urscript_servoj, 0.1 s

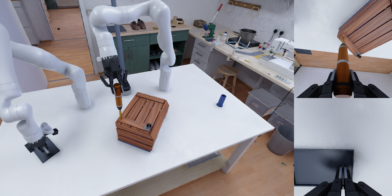R joints -53 43 -30 112 38 34 119, 408 -547 28, 0 0 -100, 85 53 0, 2. L joints 50 33 -30 60 45 87 95, 432 -128 375, 49 6 -87, -14 99 -1, 31. Camera 1016 -216 807, -71 29 -64, 36 93 3
servoj([-0.9193, 0.7566, -0.5257, 1.9622, 0.6558, 0.6012, 2.0768]) # right
rq_move(250) # right
servoj([0.8693, 0.5772, -0.5270, 1.0514, 0.7850, 1.5122, 1.6634]) # left
rq_move(164) # left

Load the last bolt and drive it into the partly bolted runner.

servoj([-0.9173, 0.7578, -0.5232, 1.9634, 0.6582, 0.5972, 2.0742]) # right
rq_move(255) # right
servoj([0.8699, 0.5868, -0.5272, 1.0495, 0.7827, 1.5190, 1.6702]) # left
rq_move(252) # left
